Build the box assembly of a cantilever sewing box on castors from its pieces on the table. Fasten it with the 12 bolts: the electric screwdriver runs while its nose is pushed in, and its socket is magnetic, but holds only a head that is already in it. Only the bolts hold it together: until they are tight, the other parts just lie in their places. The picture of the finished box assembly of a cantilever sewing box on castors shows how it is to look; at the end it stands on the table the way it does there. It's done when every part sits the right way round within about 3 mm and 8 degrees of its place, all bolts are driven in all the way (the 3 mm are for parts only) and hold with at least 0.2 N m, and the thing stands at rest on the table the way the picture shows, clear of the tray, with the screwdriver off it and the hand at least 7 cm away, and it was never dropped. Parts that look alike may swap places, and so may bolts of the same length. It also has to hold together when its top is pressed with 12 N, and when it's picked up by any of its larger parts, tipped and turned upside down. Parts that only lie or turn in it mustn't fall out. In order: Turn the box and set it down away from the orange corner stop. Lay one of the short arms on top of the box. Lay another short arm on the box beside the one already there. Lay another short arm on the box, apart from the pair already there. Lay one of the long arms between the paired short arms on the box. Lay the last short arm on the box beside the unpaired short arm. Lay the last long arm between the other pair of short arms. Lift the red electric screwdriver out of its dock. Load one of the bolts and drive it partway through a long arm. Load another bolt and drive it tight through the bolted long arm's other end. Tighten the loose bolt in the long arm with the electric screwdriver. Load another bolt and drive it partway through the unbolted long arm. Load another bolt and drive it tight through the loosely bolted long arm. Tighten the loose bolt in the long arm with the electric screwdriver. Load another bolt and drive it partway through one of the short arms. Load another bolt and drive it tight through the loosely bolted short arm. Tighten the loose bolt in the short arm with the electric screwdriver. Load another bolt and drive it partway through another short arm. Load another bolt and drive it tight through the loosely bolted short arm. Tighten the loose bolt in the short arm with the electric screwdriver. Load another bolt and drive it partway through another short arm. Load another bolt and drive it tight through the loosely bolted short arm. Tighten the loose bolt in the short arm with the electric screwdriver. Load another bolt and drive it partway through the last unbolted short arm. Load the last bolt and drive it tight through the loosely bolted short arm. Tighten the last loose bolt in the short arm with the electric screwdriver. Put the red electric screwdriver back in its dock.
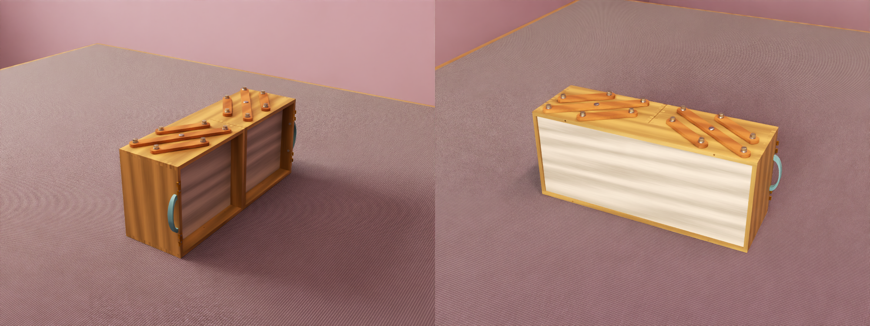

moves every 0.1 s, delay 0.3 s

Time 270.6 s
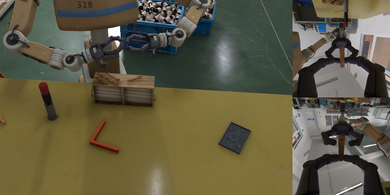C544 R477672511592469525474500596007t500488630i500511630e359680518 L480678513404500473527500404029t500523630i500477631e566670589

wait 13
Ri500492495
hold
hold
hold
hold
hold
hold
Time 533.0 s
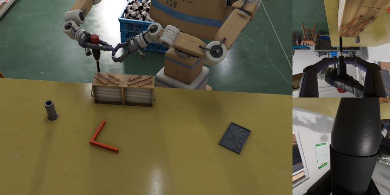C544 R457680504572500430570501572000t500524643i500530658e432664609 L462699519414550491510500401011t500514630i500486630e574681504

Rt503537461i497439478
Rt503536463i497439478
Rt503537461i497439478
Rt503536463i497439478
Rt503537461i497439478
Rt503536463i497439478
Rt503537461i497439478
Rt503536463i497439478
Rt503537461i497439478
Rt503536463i497439478
Rt503537461i497439478
R502498501t503536463i497439478
R502499501500500500500t503537461i497439478
R501501501t503536463i497439478
R502503501500500500500t503537461i497439478
R502505500500500499500t503536463i497439478
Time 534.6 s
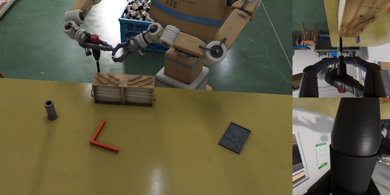C544 R457680504572500430570501572000t500524643i500530658e432664609 L462699519414550491510500401011t500514630i500486630e574681504

Rt503537461i497439478
Rt503536463i497439478
R502502501t503537461i497439478
Rt503536463i497439478
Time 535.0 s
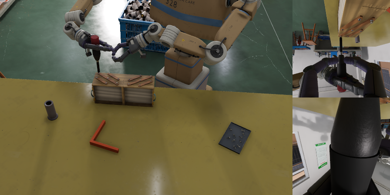C544 R457681504572499430570501572000t500524643i500530658e432665608 L462699519414550491510500401011t500514630i500486630e574681504

R502502501499500499500t503537461i497439478
Rt503536463i497439478
Rt503537461i497439478
R502502500t503536463i497439478
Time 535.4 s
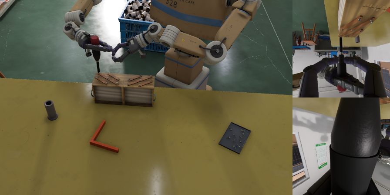C544 R457681504572500430570501572000t500524643i500530658e432665608 L462699519414550491510500401011t500514630i500486630e574681504

R502502501499500498500t503537461i497439478
R501502501498500496500t503536463i497439478
R500502501498500494500t503537461i497439478
R500502501497500492500t503536463i497439478
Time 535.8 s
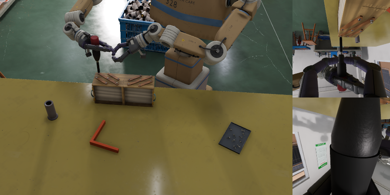C544 R457681504572500431569501572000t500524643i500530658e432665608 L462699519414550491510500401011t500514630i500486630e574681504

R500501502497500491500t503537461i497439478
R500501502496500490500t503536463i497439478
R501502501496500491500t503537461i497439478
R502504501t503536463i497439478
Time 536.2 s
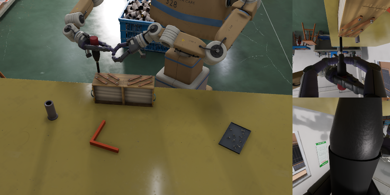C544 R457681504572495431569498572000t500524643i500530658e433667607 L462699519414550491510500401011t500514630i500486630e574680504

Rt503537461i497439478
Rt503536463i497439478
R503504501t503537461i497439478
Rt503536463i497439478
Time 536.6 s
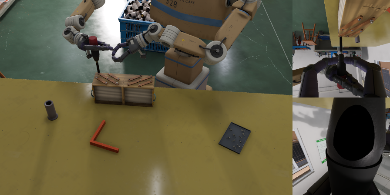C544 R455680504571488431569495572000t500524643i500530658e434669607 L462699519414550491510500401011t500514630i500486630e574680504

Rt503537461i497439478
Rt503536463i497439478
R504504501t503537461i497439478
R504505501t503536463i497439478
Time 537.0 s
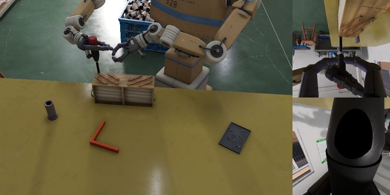C544 R455680504571488431569495572000t500524643i500530658e434669607 L462699519414550491510500401011t500514630i500486630e574681504

Rt503537461i497439478
Rt503536462i497439478
Rt503537461i497439478
Rt503536462i497439478
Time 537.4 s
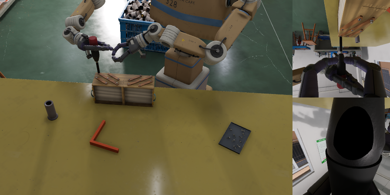C544 R455680504571488431569495572000t500524643i500530658e434669607 L462699519414550491510500401011t500514630i500486630e574681504

R503504501t503537461i497439478
Rt503536463i497439478
R503504501t503537461i497439478
Rt503536463i497439478
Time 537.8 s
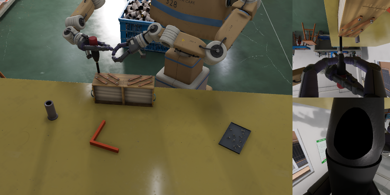C544 R455680504571488431569495572000t500524643i500531658e434669607 L462699519414550491510500401011t500514630i500486630e574681504

Rt503537461i497439478
Rt503536463i497439478
Rt503537461i497439478
Rt503536463i497439478
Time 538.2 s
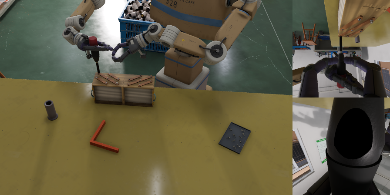C544 R455680504571488431569495572000t500524643i500531658e434669607 L462699519414550491510500401011t500514630i500486630e574681504

R503504501t503537461i497439478
Rt503536463i497439478
R504503501499501498500t503537461i497439478
R505501500501501501500t503536463i497439478
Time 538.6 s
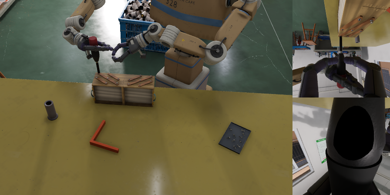C544 R455680504572488431569495573000t500524643i500531658e434670607 L462699519414550491510500401011t500514630i500486630e574681504

R505500500502500504500t503537461i497439478
R506499500502500506500t503536463i497439478
R506500500502500507500t503537461i497439478
R505501500502500506500t503536463i497439478
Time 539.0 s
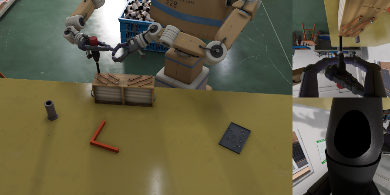C544 R456681504571490431569495572000t500524643i500531658e434669608 L462699519414550491510500401011t500514630i500486630e574681504

R503499500501500504500t503537461i497439478
Rt503536463i497439478
Rt503537461i497439478
Rt503536463i497439478
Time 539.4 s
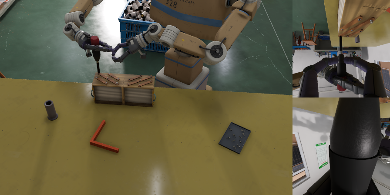C544 R457681504572499431569500572000t500524643i500531658e432665608 L462699519414550491510500401011t500514630i500486630e574681504

R502498501t503537461i497439478
Rt503536463i497439478
Rt503537461i497439478
Rt503536463i497439478
Rt503537461i497439478
Rt503536463i497439478
Rt503537462i497439478
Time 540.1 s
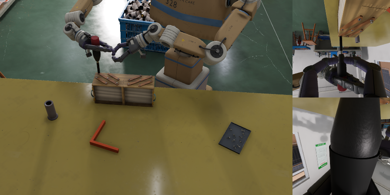C544 R458682504572500431569500572000t500524643i500530658e432665608 L462699519414550491510500401011t500514630i500486630e574681504

Rt503536463i497439478
Rt503537462i497439478
Rt503536463i497439478
Rt503537461i497439478
Rt503536463i497439478
Rt503537461i497439478
Rt503536463i497439478
Rt503537461i497439478
Rt503536463i497439478
Rt503537461i497439478
Rt503536463i497439478
Rt503537461i497439478
Rt503536463i497439478
Rt503537461i497439478
Rt503536463i497439478
Rt503537461i497439478
Rt503536463i497439478
Rt503537461i497439478
Rt503536463i497439478
Rt503537461i497439478
Rt503536463i497439478
Rt503537461i497439478
Rt503536463i497439478
Rt503537461i497439478
Rt503536463i497439478
Rt503537461i497439478
Rt503536463i497439478
Rt503537461i497439478
Rt503536463i497439478
Rt503537461i497439478
Rt503536463i497439478
Rt503537461i497439478
Rt503536463i497439478
Rt503537461i497439478
Rt503536463i497439478
Rt503537461i497439478 L505498498
Rt503536463i497439478 L511497494
R502498500501500501500t503537461i497439478 L520497487
R502499498503500502500t503536463i497439478 L530496480
R505501493506500504500t503537461i497439478 L535496475
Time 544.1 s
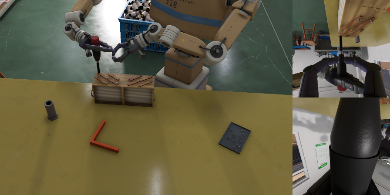C544 R458682504572500431569500572000t500524643i500530658e432665608 L463699519414550491510500401011t500514630i500486630e575681504

R508504487511500506500t503536463i497439478 L536497472
R510508483515500507500t503537461i497439478 L534497474
R511511481517500508500t503536463i497439478 L529497478
R511513481517500509500t503537461i497439478 L521497485
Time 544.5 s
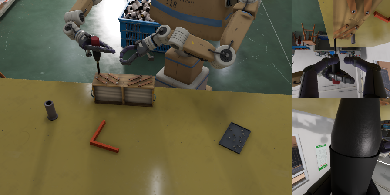C544 R458682502572503431569499572000t500524643i500530658e432664607 L473698512414550491510500401011t500514630i500486630e584682498

R511514481517500509500t503536463i497439478 L512498492
R509512485515500508500t503537461i497439478
R506506491511500506500t503536462i497439478
R504498496506501504500t503537461i497439478 L501499501
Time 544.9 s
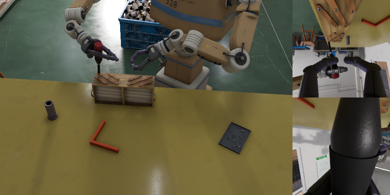C544 R462688495571525434570491571000t500524643i500530658e434656597 L485697503414550491510500401011t500514630i500486630e596682493

R503491499t503536462i497439478
R504488500499502501500t503537461i497439478
R505487499496505500500t503536463i497439478
R506489498493507499500t503537461i497439478
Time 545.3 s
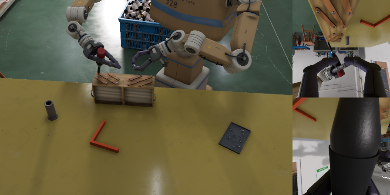C544 R464692490568540439571485569000t500524643i500531658e438650588 L486697502414550491510500401011t500514630i500486630e597682493

R507489497492509498500t503536463i497439478
R507489496491510498500t503537461i497439478e494515516
R508489495490510498500t503536463i497439478
R508489495490510498500t503537461i497439478
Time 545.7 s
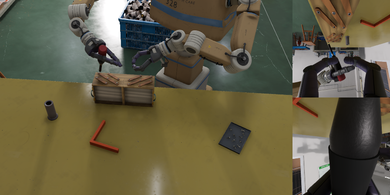C544 R466688488564536432575489565000t500524643i500531658e436652593 L486697502414550491510500401011t500514630i500486630e597682493

R508489495491510499500t503536463i497439478
R508490496491510499500t503537461i497439478
R508490496491510498500t503536463i497439478
R509489496490511498500t503537461i497439478
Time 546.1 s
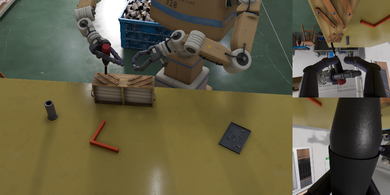C544 R468684486555524420583494555000t500524643i500531658e433659600 L486697502414550491510500401011t500514630i500486630e597682493

R509489496491511498500t503536463i497439478
R507492497492509499500t503537461i497439478
R506496497494507499500t503536463i497439478
R505499498496505499500t503537461i497439478
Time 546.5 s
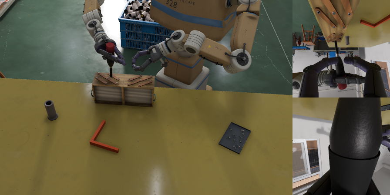C544 R471680483542511410590499543000t500524643i500531658e434667603 L486697502414550491510500401011t500514630i500486630e597682493

R503500500t503536463i497439478
R502501501t503537461i497439478
Rt503536463i497439478
Rt503537461i497439478
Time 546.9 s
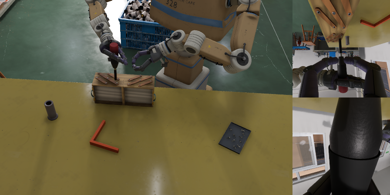C544 R472678481533501406594500533000t500524643i500531658e437672603 L486697502414550491510500401011t500514630i500486630e597682493

Rt503536463i497439478
Rt503537461i497439478
Rt503536463i497439478
Rt503537461i497439478
Rt503536463i497439478
Rt503537461i497439478
Rt503536463i497439478
Rt503537462i497439478
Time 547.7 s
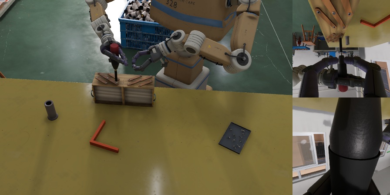C544 R473679482532500405595500532000t500524643i500531658e437673603 L486697502414550491510500401011t500514630i500486630e597682493

Rt503536463i497439478
Rt503537462i497439478
Rt503536463i497439478
Rt503537461i497439478
Rt503536463i497439478
Rt503537461i497439478
Rt503536463i497439478
Rt503537461i497439478
Rt503536463i497439478
Rt503537461i497439478
Rt503536463i497439478
Rt503537461i497439478
Rt503536463i497439478
Rt503537461i497439478
Rt503536463i497439478
Rt503537461i497439478
Rt503536463i497439478
Rt503537461i497439478
Rt503536463i497439478
Rt503537461i497439478
Rt503536463i497439478
Rt503537461i497439478
Rt503536463i497439478
Rt503537461i497439478
Rt503536463i497439478
Rt503537461i497439478
Rt503536463i497439478
Rt503537461i497439478
Rt503536463i497439478
Rt503537461i497439478
Rt503536462i497439478
Rt503537461i497439478
Rt503536462i497439478
Rt503537461i497439478
Rt503536463i497439478
Rt503537461i497439478
Rt503536463i497439478
Rt504537461i497439478
Rt503536463i497439478
Rt504537461i497439478
Rt503536463i497439478
Rt504537461i497439478
Rt503536463i497439478
Rt504537461i497439478
Rt503536463i497439478
Rt504537461i497439478
Rt503536463i497439478
Rt504537461i497439478
Rt503536463i497439478
Rt504537461i497439478
Rt503536463i497439478
Rt504537461i497439478
Rt503536463i497439478
Rt504537461i497439478
Rt503536463i497439478
Rt504537461i497439478
Rt504536463i497439478
Rt504537461i497439478
Rt504536463i497439478
Rt504537461i497439478
Rt504536463i497439478
Rt504537461i497439478
Rt504536463i497439478
Rt504537461i497439478
Rt504536463i497439478
Rt504537461i497439478
Rt504536463i497439478
Rt504537461i497439478
Rt504536463i497439478
Rt504537461i497439478
R501497500500500500500t504536463i497439478
R501497500499500499500t504537461i497439478
R501497500499500499500t504536463i497439478
R502497500499500499500t504537461i497439478
Rt504536463i497439478
Rt504537461i497439478
Rt504536463i497439478
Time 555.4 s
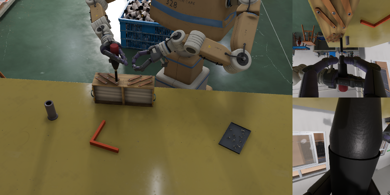C544 R472678481532498405595499532000t500524643i500531658e438674603 L486697502414550491510500401011t500514630i500486630e597682493

Rt504537461i497439478
Rt504536463i497439478
Rt504537461i497439478
Rt504536463i497439478
Rt504537461i497439478
Rt504536463i497439478
Rt504537461i497439478
Rt504536463i497439478
Rt504537461i497439478
Rt504536463i497439478
Rt504537461i497439478
Rt504536463i497439478
Rt504537461i497439478
Rt504536463i497439478
Rt504537461i497439478
Rt504536463i497439478
Rt504537461i497439478
Rt504536463i497439478
Rt504537461i497439478
Rt504536463i497439478
Rt504537462i497439478
Rt504536463i497439478
Rt504537461i497439478
Rt504536463i497439478
Rt504537461i497439478
Rt504536463i497439478
Rt504537461i497439478
Rt504536463i497439478
Rt504537461i497439478
Rt504536463i497439478
Rt504537461i497439478
Rt504536463i497439478
Rt504537461i497439478
Rt504536463i497439478
Rt504537461i497439478
Rt504536463i497439478
Rt504537461i497439478
Rt504536463i497439478
Rt504537461i497439478
Rt504536463i497439478
Rt504537461i497439478
Rt504536463i497439478
Rt504537461i497439478
Rt504536462i497439478
Rt504537461i497439478
Rt504536462i497439478
Rt504537461i497438478
Rt504536462i497438478
Rt504537461i497438478
Rt504536462i497439478
Rt504537461i497439478
Rt504536463i497439478
Rt504537461i497438478
Rt504536463i497438478
Rt504537461i497438478
Rt504536463i497439478
Rt504537461i497439478
Rt504536463i497439478
Rt504537461i497438478
Rt504536463i497438478
Rt504537461i497438478
Rt504536463i497439478
Rt504537461i497439478
Rt504536463i497439478
Rt504537461i497438478
Rt504536463i497438478
Rt504537461i497438478
Rt504536463i497439478
Rt504537461i497439478
Rt504536463i497439478
Rt504537461i497438478
Rt504536463i497438478
Rt504537461i497438478
Rt504536463i497439478
Rt504537461i497439478
Rt504536463i497439478
R501499501t504537461i497438478
R501500502t504536463i497438478
R502501502t504537461i497438478
R502501501t504536463i497439478
Rt504537461i497439478
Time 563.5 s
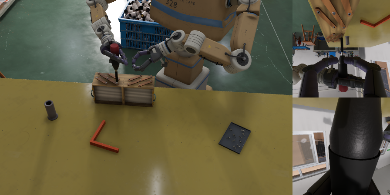C544 R473678481532497405595499532000t500524643i500531658e438674603 L486697502414550491510500401011t500514630i500486630e597682493

R501500501t504536463i497439478
R501500501t504537461i497438478
R501500501t504536463i497438478
Rt504537461i497438478
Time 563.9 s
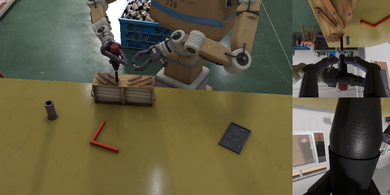C544 R473679481532497405595499532000t500524643i500531658e438675603 L486697502414550491510500401011t500514630i500486630e597682493

Rt504536463i497439478
Rt504537461i497439478
Rt504536463i497439478
Rt504537461i497438478
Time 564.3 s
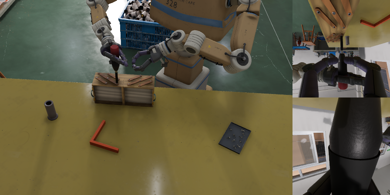C544 R473680481532497405595499532000t500524643i500531658e438675603 L486697502414550491510500401011t500514630i500486630e597682493

Rt504536463i497438478
Rt504537461i497438478
Rt504536463i497439478
Rt504537461i497439478
Rt504536463i497439478
Rt504537461i497438478
Rt504536463i497438478
Rt504537461i497438478
Rt504536463i497439478
Rt504537461i497439478
Rt504536463i497439478
Rt504537461i497438478
Rt504536463i497438478
Rt504537461i497438478
Rt504536463i497439478
Rt504537461i497439478
Rt504536463i497439478
Rt504537461i497438478
Rt504536463i497438478
Rt504537461i497438478
Rt504536463i497439478
Rt504537461i497439478
Rt504536463i497439478
Rt504537461i497438478
Rt504536463i497438478
R501499501t504537461i497438478
R501500500500500500500t504536463i497439478
R502501500t504537461i497439478
R502502501499500500500t504536463i497439478
R501503501500500500500t504537461i497438478
Rt504536463i497438478
R500504500502500499500t504537461i497438478
